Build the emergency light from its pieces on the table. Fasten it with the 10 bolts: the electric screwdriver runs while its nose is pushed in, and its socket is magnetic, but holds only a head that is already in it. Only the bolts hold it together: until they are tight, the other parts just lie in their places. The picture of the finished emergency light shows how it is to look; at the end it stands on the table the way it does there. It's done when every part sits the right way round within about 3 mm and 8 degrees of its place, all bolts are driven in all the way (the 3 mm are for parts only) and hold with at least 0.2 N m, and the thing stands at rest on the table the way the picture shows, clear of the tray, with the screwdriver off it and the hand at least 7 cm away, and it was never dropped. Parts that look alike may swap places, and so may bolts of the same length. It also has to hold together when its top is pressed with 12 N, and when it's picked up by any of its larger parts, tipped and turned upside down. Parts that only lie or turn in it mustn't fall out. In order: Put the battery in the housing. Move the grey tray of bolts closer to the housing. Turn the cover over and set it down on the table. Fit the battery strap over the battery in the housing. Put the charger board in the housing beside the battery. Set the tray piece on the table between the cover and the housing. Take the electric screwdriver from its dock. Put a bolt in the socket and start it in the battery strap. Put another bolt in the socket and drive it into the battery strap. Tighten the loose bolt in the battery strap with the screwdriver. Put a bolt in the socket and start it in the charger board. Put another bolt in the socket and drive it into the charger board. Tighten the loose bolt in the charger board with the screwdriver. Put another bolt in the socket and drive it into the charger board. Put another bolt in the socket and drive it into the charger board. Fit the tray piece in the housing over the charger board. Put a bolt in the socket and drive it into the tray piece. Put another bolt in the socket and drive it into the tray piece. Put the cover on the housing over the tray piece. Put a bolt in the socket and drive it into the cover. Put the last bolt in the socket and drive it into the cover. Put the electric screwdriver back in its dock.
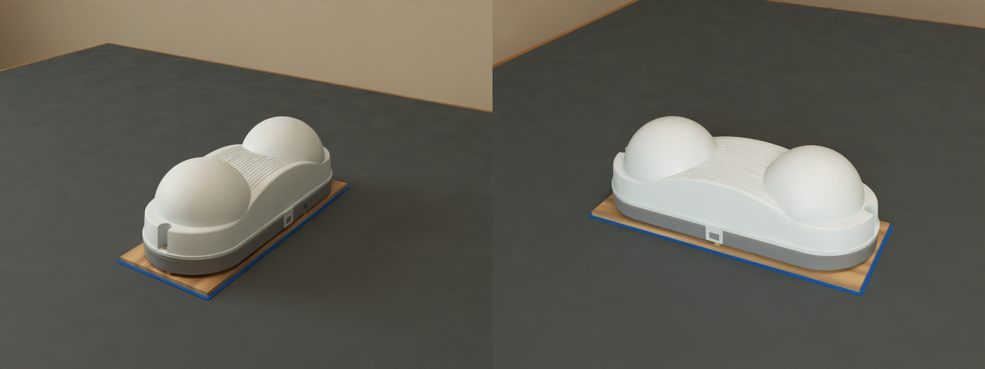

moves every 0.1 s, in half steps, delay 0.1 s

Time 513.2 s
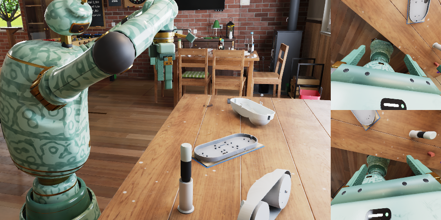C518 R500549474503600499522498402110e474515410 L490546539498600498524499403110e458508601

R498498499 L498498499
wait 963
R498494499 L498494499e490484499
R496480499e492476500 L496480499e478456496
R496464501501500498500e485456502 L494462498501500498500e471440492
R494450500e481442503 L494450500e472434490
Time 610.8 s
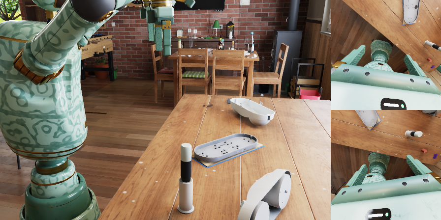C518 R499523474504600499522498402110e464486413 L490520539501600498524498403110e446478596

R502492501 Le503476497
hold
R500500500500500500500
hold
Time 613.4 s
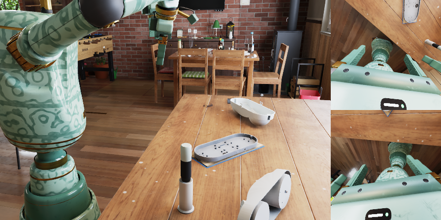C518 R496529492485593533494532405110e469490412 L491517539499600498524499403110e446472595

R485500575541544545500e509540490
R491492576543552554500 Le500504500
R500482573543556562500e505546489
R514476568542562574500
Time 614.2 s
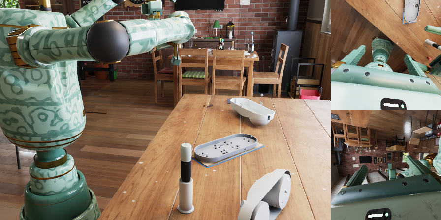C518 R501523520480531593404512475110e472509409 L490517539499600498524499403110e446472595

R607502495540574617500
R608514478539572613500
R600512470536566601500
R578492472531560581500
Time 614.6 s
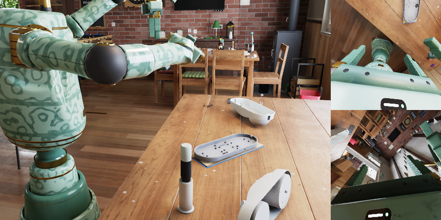C518 R524523518519502598426435516110e470520406 L491517539499600498524499403110e446472595

R554468478526554561500
R530450481521548545500e502478494
R514444481516544538500
R504454478513542535500
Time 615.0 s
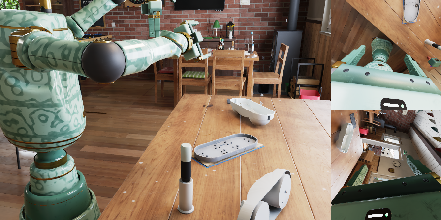C518 R534516514554501584468408522110e469519405 L490517539499600498524499403110e446472595

R495460474511540534500
R489484466510538538500
R496518455513542549500
R507564444520550570500
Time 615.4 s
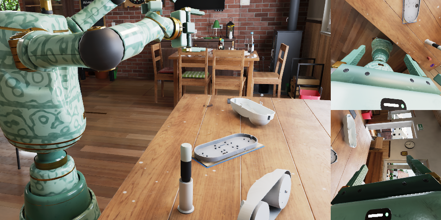C518 R534512506576516563508402516110e469512404 L490517539499600498524499403110e446473595

R510602434526554584500
R505624431530558587500
R494630432528560585500
R480624436523562579500
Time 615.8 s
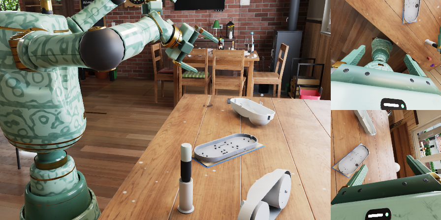C518 R535533493577549541559420485110e469512404 L491517539499600498524499403110e446473595

R467614441519560574500
R459598447515558566500e503512503
R453582452509554558500
R452572457504550553500
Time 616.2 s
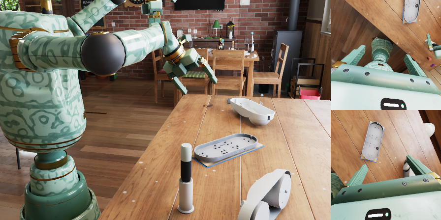C518 R528556481556580520575461446110e469515404 L491517539499600498524499403110e446473595

R452558464502544546500e501510502
R457546469501538540500
R459538474499532533500
R465528478497528526500e501508502
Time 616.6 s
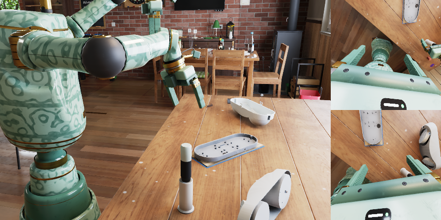C518 R519568473532594508563485424110e469516405 L490517539499600498524499403110e446472595

R471520484496522522500
R478514490498516516500
R485508494499510510500
R493502496
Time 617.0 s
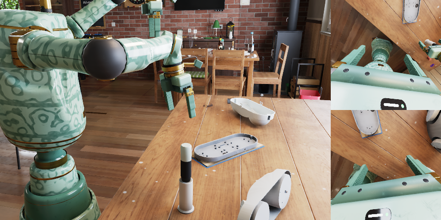C518 R513573470519598503552493415110e469517405 L491517539499600498524499403110e446472595

hold
hold
hold
R500500500
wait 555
R498500499500500500460 L499500502
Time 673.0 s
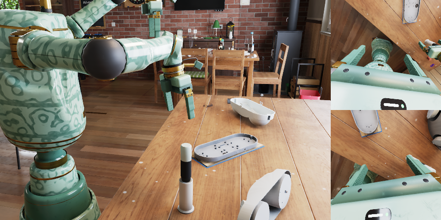C518 R513573469518598503552493415110e469517405 L491517539499600498524499403110e446472595

R497508497503498497460 L499510510500502500500
R493520496508494494460 L498522522501506498500
R490538493514490487481 L499536539501510496500
R486552490519486483500 L501550556501512496500
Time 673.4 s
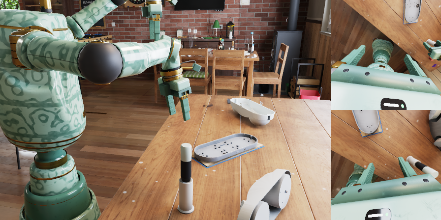C518 R512576469521597507555494416059e468519403 L491520542500600499521499402110e446474598

R484560489522482479500 L499560564503514497500
R485564487525480478500 L498564568503514497500
R483566485525480478500 L500566568501514496500
R483566485525482478500 L500568566502516494500
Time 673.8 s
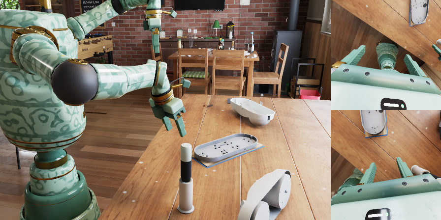C518 R509591466534589529566499425058e453529390 L491535558503600500510499400110e444486614

R483566487525482478500 L500568568504516495500
R483564485523480477500 L500566568503514497500
R484562483523482477500 L498566566503514497500
R483556485522484479500 L499568564504514495500e474564547
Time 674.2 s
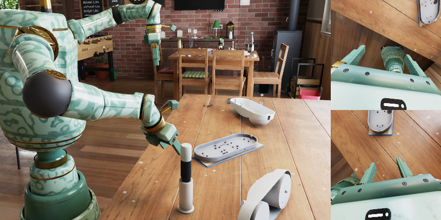C518 R505605463542577548576499435058e443532385 L491550572506600501498501400110e439498626

R487544488517486484500e484510491 L500570566504516495500
R493528490511492491500 L500570568501516496500
R497510495505496495500 L498562566502514494500
L493562560504512495500
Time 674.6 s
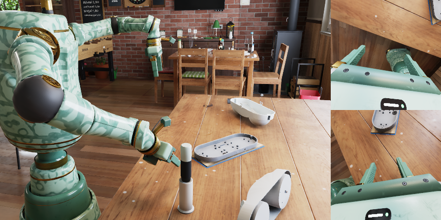C518 R503612461544568558580499440058e441534384 L491565586510599501487503401110e431511635

L498544545503510497500
L500528529501506498500
L500512515
hold
